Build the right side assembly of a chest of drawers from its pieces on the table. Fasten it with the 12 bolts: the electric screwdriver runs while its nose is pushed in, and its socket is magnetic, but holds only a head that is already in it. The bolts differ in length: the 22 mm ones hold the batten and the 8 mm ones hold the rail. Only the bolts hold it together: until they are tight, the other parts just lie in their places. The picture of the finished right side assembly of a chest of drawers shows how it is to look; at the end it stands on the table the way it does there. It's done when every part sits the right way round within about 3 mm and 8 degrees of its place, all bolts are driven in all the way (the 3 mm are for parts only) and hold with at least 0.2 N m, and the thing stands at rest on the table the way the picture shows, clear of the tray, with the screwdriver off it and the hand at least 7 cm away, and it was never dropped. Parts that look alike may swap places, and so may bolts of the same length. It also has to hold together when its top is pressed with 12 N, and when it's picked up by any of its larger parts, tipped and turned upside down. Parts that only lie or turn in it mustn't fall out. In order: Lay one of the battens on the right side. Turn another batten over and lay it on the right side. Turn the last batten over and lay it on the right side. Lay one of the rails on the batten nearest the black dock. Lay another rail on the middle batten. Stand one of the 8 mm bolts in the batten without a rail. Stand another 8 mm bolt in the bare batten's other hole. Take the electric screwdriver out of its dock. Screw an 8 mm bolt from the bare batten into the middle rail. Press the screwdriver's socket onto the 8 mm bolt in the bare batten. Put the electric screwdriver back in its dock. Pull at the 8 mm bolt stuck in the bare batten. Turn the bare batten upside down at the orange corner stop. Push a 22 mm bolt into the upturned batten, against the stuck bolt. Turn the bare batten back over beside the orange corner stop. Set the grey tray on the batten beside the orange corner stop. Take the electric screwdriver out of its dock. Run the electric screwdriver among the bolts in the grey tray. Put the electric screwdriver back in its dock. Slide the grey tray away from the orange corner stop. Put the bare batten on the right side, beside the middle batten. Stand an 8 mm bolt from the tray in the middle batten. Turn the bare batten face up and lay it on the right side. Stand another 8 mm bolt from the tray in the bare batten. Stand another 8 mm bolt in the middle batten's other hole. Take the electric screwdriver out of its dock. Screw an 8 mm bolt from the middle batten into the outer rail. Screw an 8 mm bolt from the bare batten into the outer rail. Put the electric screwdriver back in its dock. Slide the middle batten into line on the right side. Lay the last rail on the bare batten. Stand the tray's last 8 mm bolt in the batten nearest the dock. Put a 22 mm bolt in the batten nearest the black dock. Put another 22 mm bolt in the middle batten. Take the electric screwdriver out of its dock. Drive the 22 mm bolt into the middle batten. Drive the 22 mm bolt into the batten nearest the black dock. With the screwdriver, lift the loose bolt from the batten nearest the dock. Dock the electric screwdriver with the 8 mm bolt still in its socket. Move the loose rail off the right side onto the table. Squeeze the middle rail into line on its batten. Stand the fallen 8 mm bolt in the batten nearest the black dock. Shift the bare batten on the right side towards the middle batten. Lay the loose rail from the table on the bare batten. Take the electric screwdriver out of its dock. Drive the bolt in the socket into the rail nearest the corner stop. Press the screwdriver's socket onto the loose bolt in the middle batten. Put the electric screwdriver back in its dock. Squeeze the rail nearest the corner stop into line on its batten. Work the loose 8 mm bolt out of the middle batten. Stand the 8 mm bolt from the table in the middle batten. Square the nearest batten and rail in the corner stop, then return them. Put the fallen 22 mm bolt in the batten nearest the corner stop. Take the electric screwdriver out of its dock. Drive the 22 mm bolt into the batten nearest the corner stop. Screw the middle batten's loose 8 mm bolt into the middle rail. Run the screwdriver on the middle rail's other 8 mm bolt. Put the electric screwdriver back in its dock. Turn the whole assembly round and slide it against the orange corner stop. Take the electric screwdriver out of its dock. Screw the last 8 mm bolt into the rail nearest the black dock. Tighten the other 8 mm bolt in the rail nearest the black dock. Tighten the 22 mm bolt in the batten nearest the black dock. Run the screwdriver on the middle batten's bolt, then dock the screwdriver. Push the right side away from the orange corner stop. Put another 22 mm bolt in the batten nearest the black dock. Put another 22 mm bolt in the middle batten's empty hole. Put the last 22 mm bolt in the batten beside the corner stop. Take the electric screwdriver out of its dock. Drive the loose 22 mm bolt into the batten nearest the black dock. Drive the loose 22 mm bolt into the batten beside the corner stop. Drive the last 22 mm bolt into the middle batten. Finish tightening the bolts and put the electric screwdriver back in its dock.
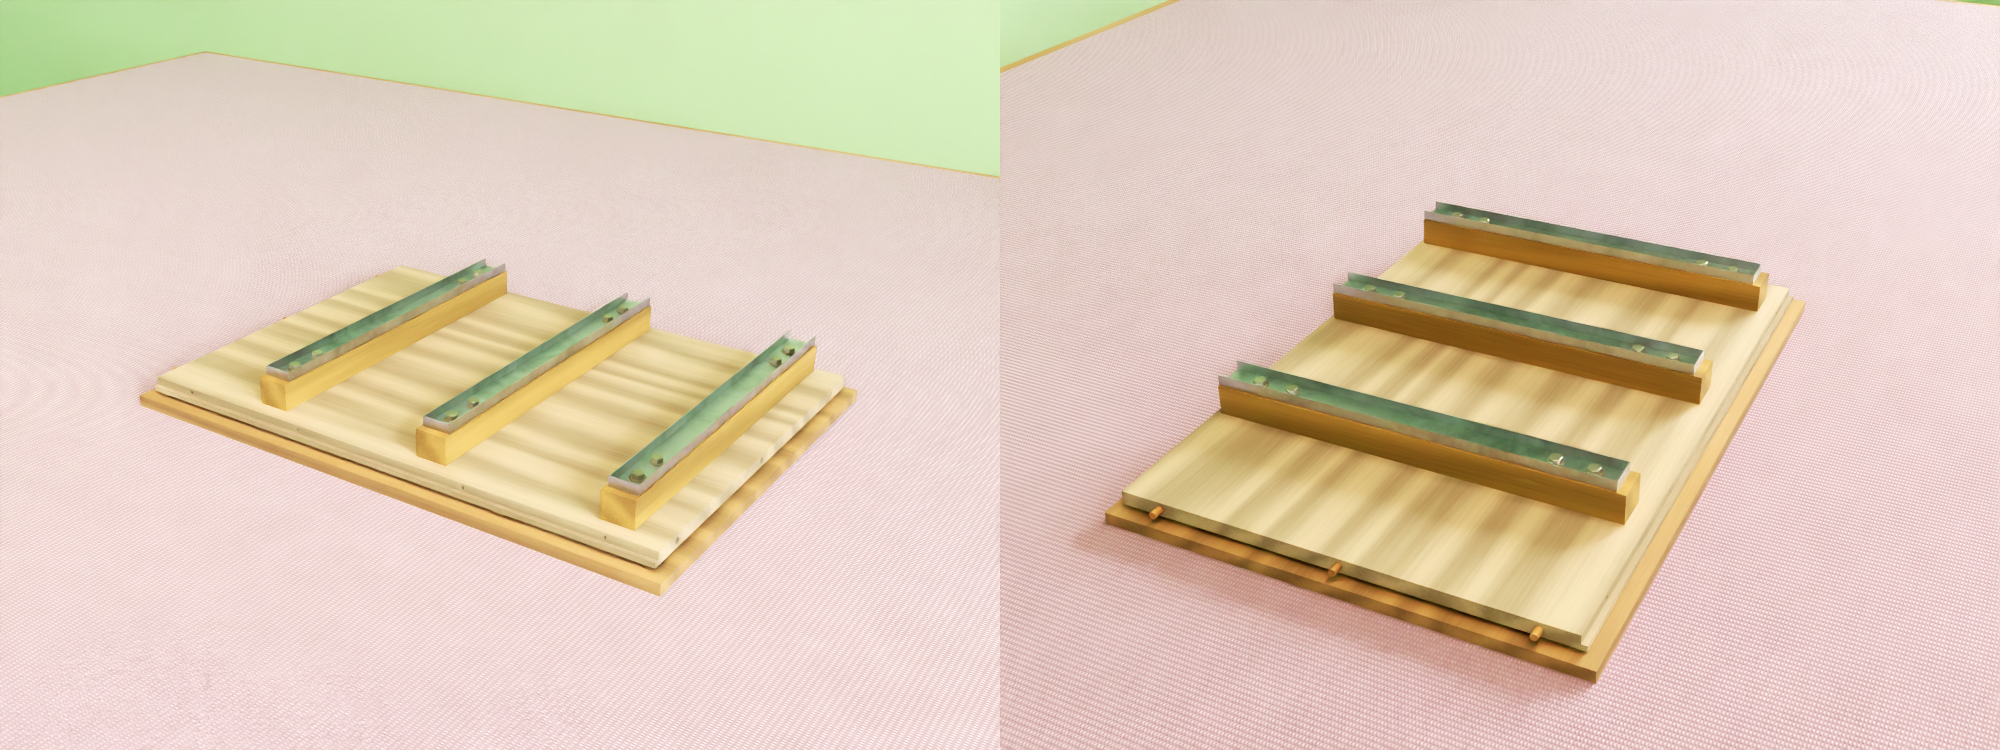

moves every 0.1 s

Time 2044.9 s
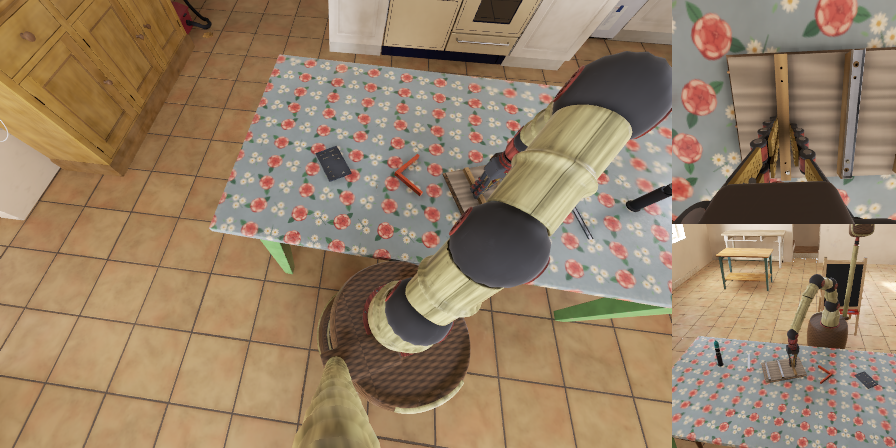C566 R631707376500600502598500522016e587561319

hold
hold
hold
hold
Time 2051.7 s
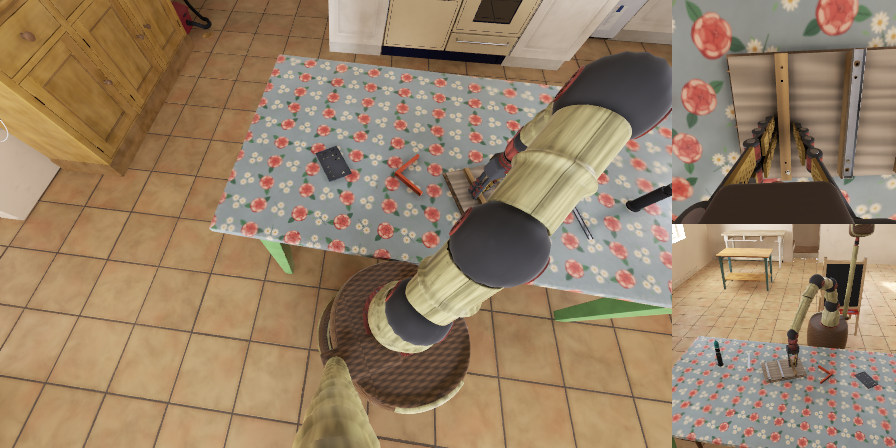C566 R631707375500600502598500522030e587561319

hold
hold
hold
hold
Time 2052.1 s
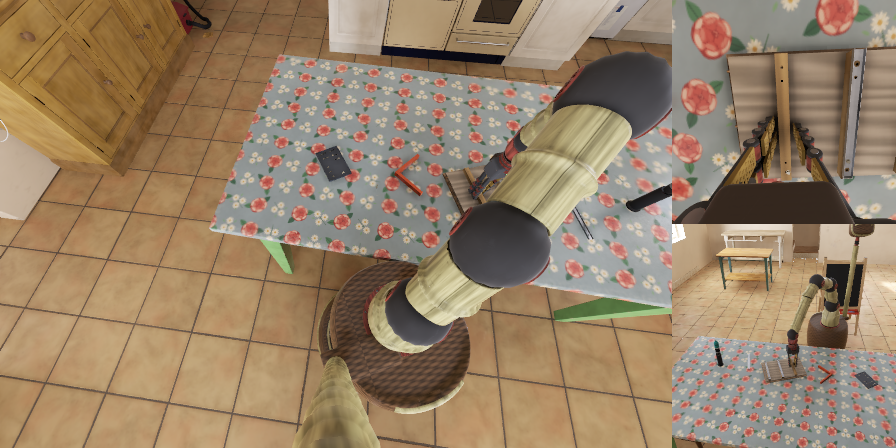C566 R631707375500600502598500522030e587561319

hold
hold
hold
hold
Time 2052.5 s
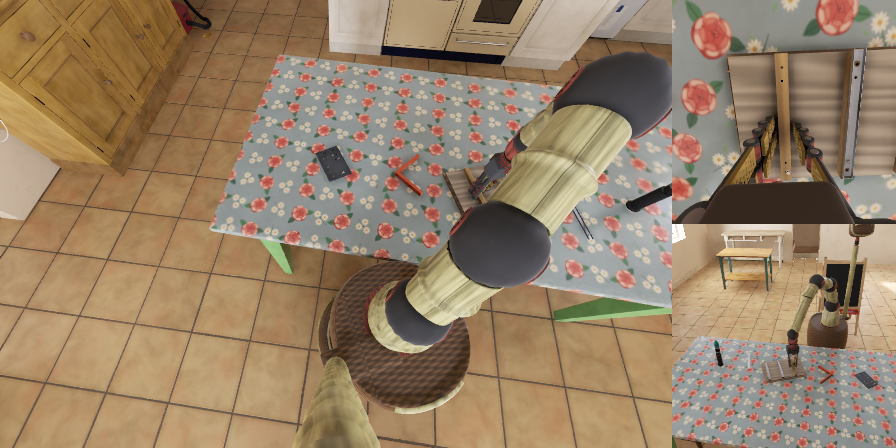C566 R631707375500600502598500522030e587561319

hold
hold
hold
hold
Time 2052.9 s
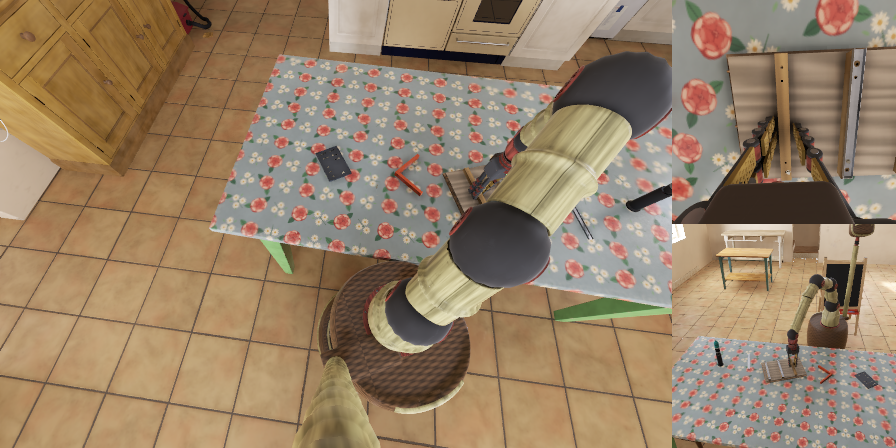C566 R631707375500600502598500522030e587561319

hold
hold
R499497499
R499495499
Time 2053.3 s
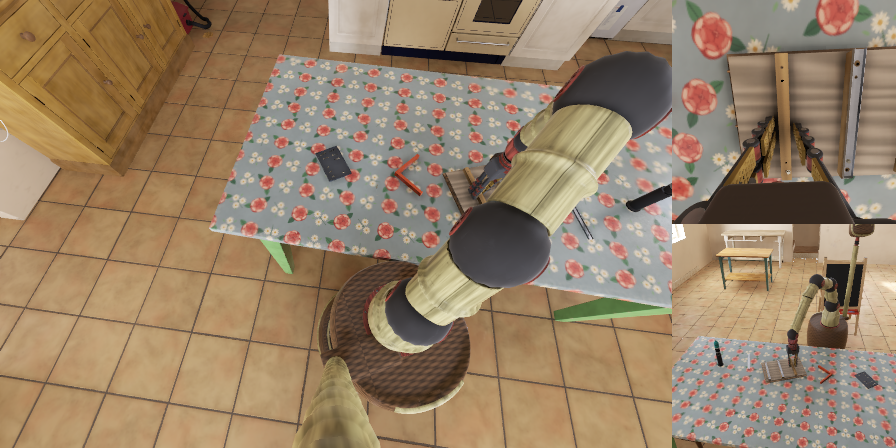C566 R631707375499600502598500522030e587561319

R496491499500501500500
R491487501500503500500
R482485504500505499481
R470487506500508499500
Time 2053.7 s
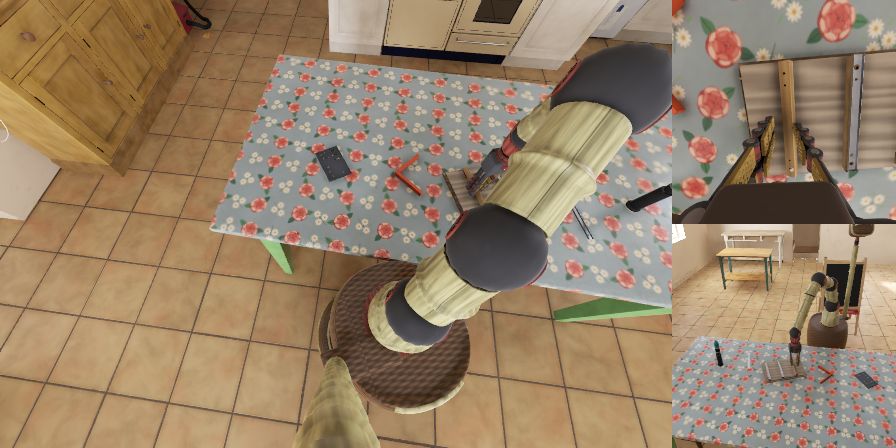C566 R626703377500600502599499517030e583557318

R459490508500511500500
R451493511500513500500
R446496512500514501500
R445498511500515501500
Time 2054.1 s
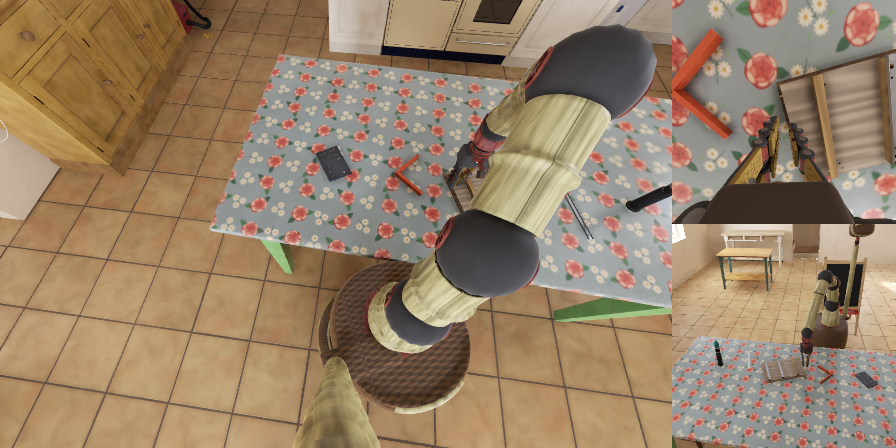C566 R605701382501600502600499497011e572553318

R446498511500516501500
R446498511500516501500
R446497512500515501500
R446496512500515501500
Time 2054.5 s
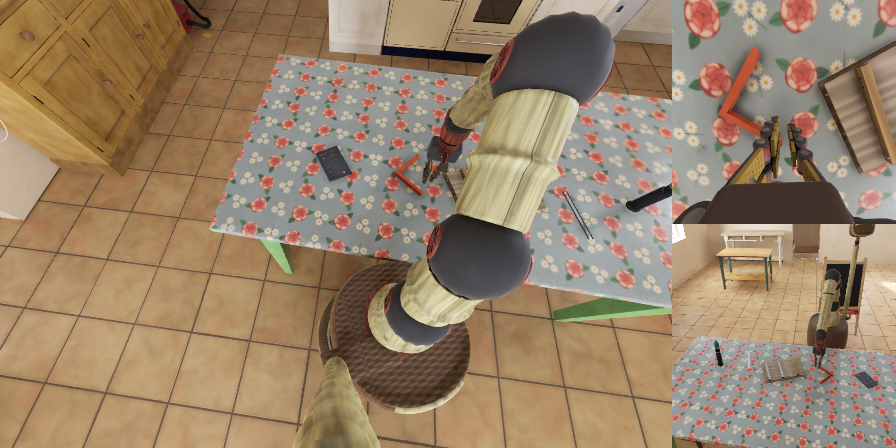C566 R582700387502600502597499474011e561551320

R446496512501516501500
R446497513501516501500
R445497513500515501500
R445496514500515501500
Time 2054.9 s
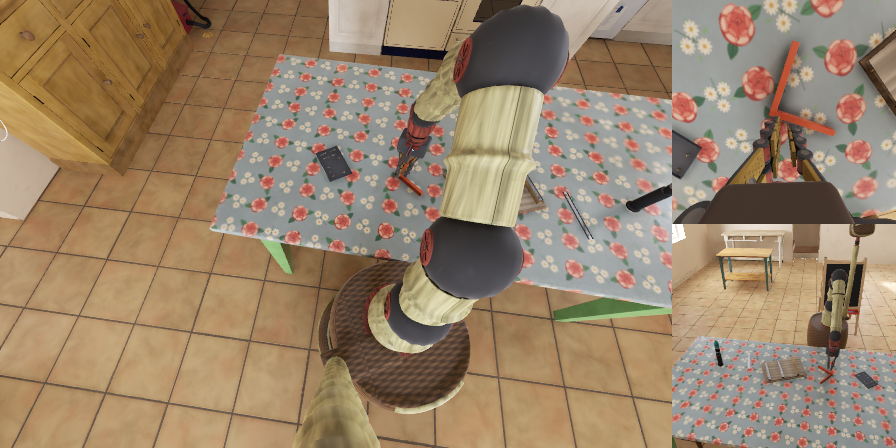C566 R559700392502600502588499453011e550551323

R445496513500516502500
R445497512500516502500
R446497511500515501500
R448497512500515501500
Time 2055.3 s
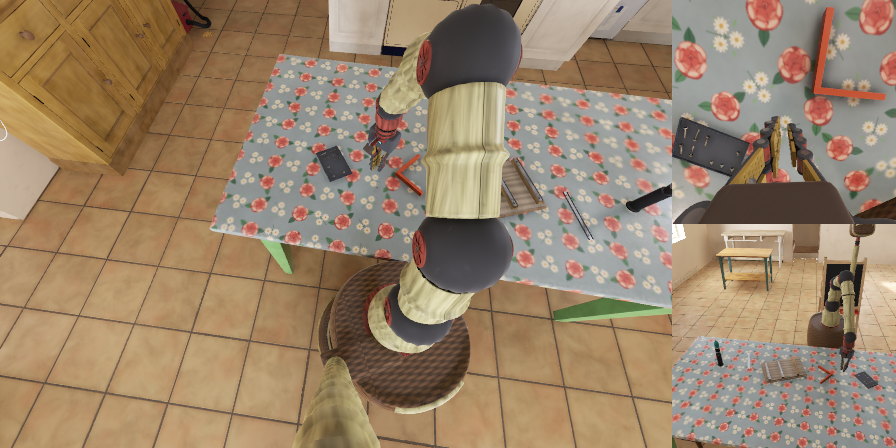C566 R536699397502600501575499434011e540552325

R448497512501516501500
R446497511500516501500
R445497510500515501500
R447497512500515502500
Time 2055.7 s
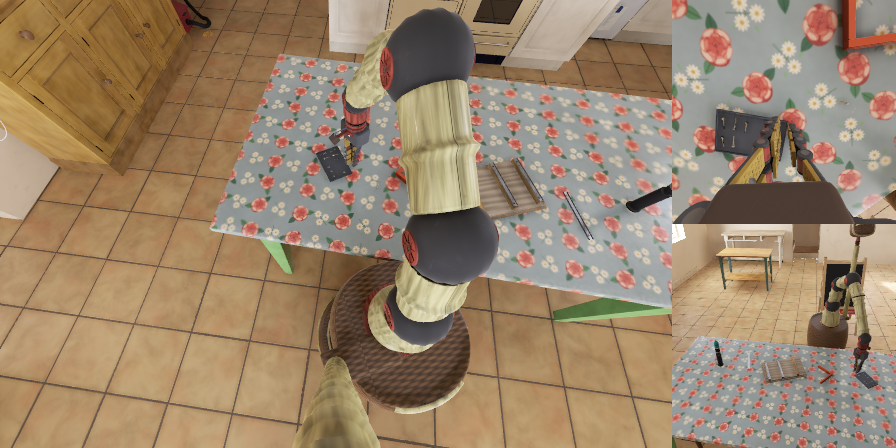C566 R513698402502600501558500418011e529554328

R452500511500514502500
R460504510501511501500
R470508507501508501500
R481510505500506501500
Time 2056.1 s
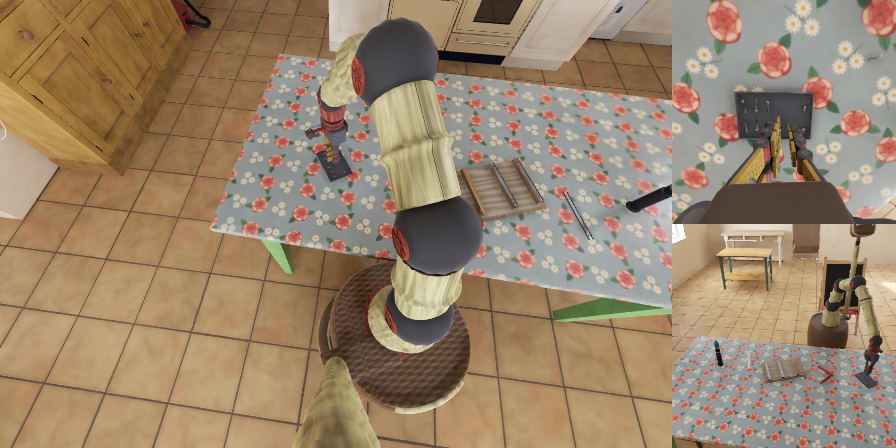C566 R498701405501600501545500410011e521559332

R491511503
R498509501
R500506499
R500502498501500501500
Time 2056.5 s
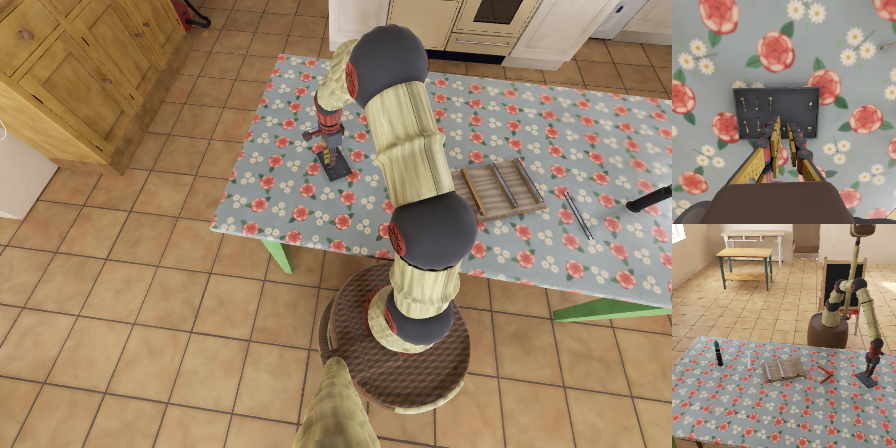C566 R496705406501600500543500410011e519562334

hold
hold
hold
R501499500
hold
